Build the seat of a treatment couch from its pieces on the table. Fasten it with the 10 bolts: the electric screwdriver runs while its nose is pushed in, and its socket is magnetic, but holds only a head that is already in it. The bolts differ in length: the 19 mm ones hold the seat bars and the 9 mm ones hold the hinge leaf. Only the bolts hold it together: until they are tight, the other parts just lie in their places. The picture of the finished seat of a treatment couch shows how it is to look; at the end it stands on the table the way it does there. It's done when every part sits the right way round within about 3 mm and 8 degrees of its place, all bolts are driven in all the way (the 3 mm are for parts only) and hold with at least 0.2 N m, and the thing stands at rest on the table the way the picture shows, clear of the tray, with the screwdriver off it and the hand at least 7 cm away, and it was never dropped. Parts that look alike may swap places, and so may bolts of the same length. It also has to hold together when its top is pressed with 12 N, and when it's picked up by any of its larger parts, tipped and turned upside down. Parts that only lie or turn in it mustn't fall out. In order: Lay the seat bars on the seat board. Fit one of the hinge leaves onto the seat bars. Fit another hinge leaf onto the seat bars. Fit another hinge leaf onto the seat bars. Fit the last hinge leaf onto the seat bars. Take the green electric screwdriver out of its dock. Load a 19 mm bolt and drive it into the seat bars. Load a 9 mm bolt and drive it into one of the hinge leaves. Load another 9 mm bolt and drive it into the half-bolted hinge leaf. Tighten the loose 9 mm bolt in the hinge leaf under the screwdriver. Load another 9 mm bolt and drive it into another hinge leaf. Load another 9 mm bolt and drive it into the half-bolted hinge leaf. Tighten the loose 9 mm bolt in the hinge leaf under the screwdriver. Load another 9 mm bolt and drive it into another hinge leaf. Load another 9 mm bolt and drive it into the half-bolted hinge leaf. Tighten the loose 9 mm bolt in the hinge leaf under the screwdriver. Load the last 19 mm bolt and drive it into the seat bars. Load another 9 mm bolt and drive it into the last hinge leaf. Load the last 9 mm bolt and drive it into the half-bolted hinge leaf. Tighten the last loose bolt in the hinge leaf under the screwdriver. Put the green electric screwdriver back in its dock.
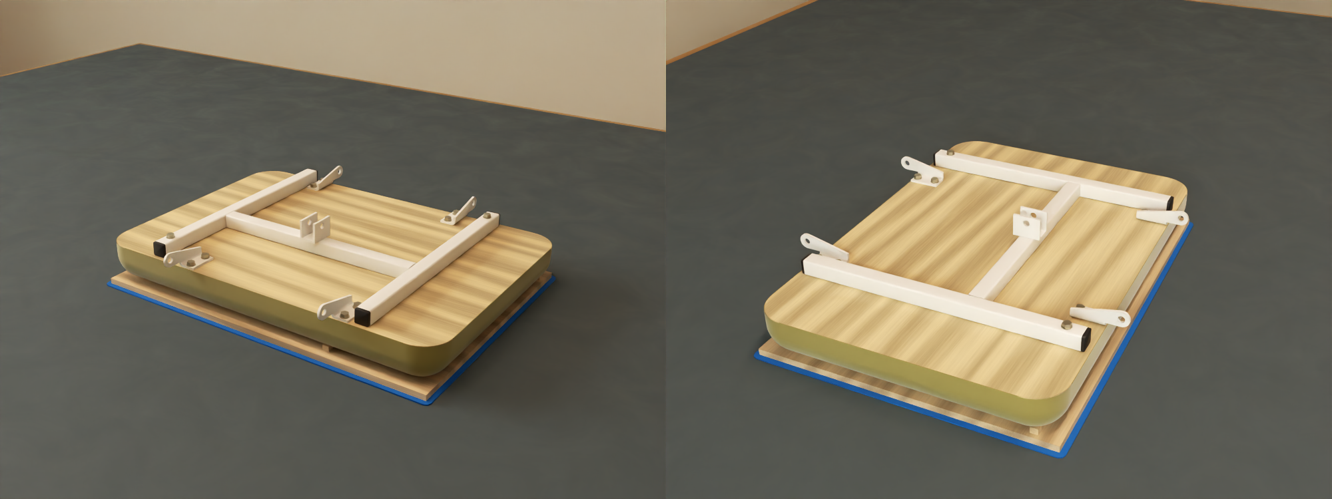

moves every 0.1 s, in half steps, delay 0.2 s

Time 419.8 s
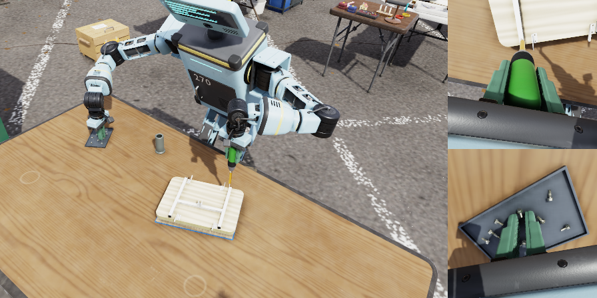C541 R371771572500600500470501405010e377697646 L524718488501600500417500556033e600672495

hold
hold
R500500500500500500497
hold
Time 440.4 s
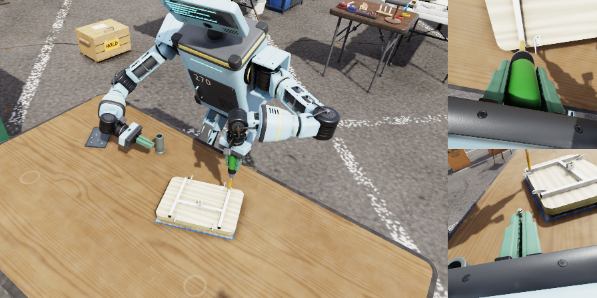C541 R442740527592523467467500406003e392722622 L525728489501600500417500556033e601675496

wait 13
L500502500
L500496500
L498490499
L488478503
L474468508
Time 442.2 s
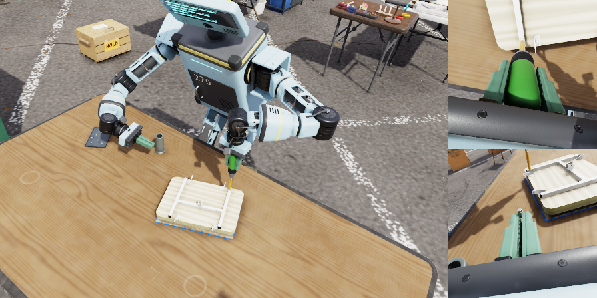C541 R442740527592523468467500406003e392722622 L525727489501600501417500556033e601675496

L456466520
L438466527
L421470535e417488465
L412478540
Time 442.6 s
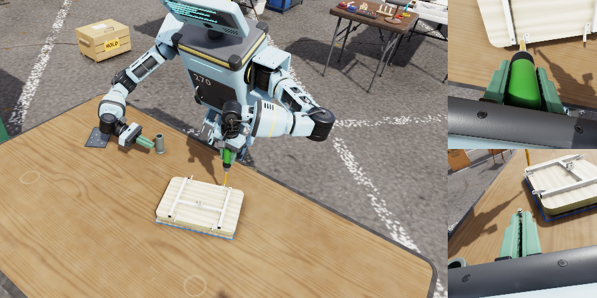C541 R442740527592523467467500406003e392722622 L516720493501600500417500556033e592674491

L409476542
L411470543
L412470540e400482488
L413472538
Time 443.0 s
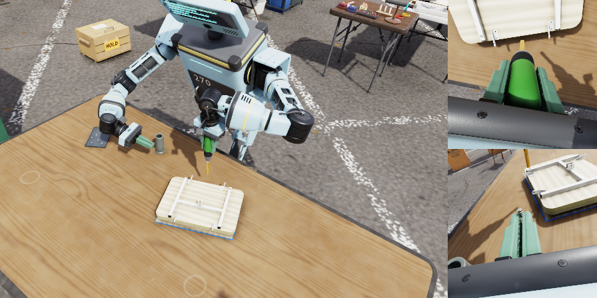C541 R442740527592523467467500406003e392722622 L496714501501600500417501556033e570671485

L412474540
L413476542
L412474540
L410474539e407476522
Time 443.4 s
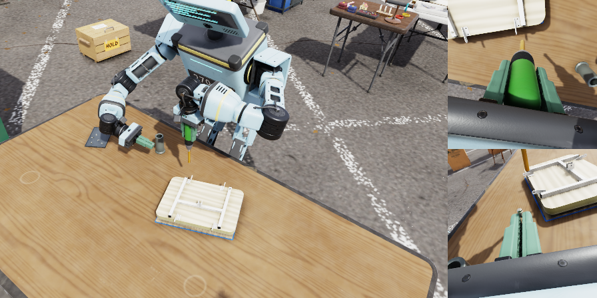C541 R442740527592523468467500406003e392722622 L479710509501600500417501556033e553668484

L410472539
L411472537
L414478536
L419480534
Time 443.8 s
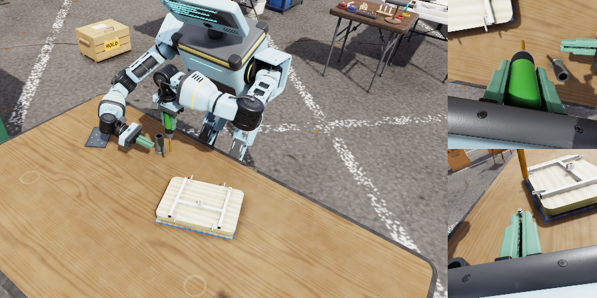C541 R442740527592523468467500406003e393722622 L457703518501600500417501556033e527663491

L438488527
L456498520
L476502509
L492502503
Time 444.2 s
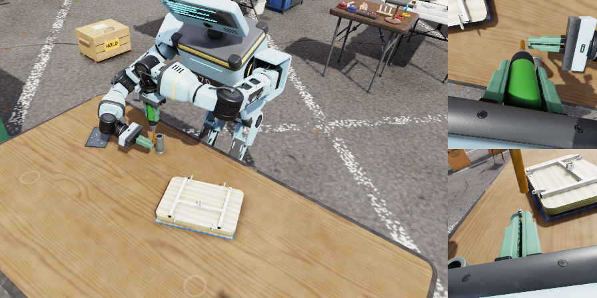C541 R442740527592523468467500406003e393722622 L443701524501600500417501556033e515661497

L498502499
hold
hold
hold
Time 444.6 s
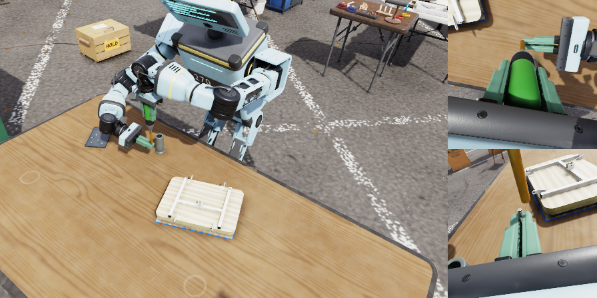C541 R442740527592523468467500406003e393722622 L441702524501600500417501556033e512662499

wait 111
L501498503
L502502510
L503504512e500496500
L503506512
L502506510
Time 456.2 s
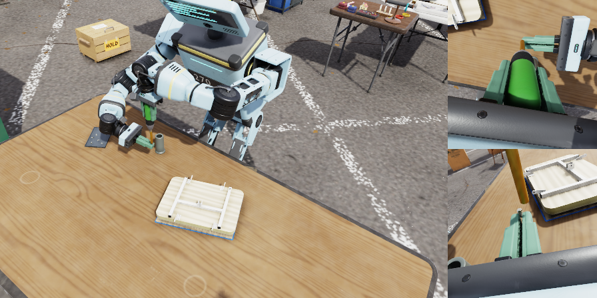C541 R442740527592523467467500406003e393722622 L441702526501600500417501556033e512661499

L500506504
L501508498
L502508496
L501506498
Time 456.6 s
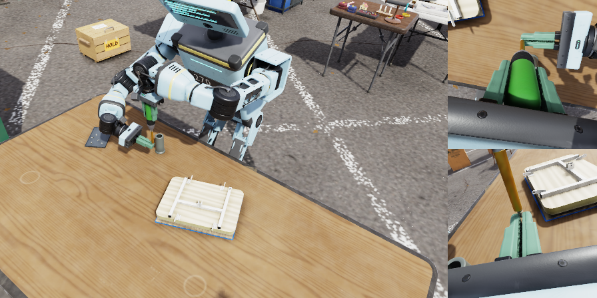C541 R442740527592523467467500406003e392722622 L442704527501600500417501556033e512662499

R500498500499500497500 L500504500
R500498500498500495500 L500504500
R503498499496500489500
R503498499494500484500
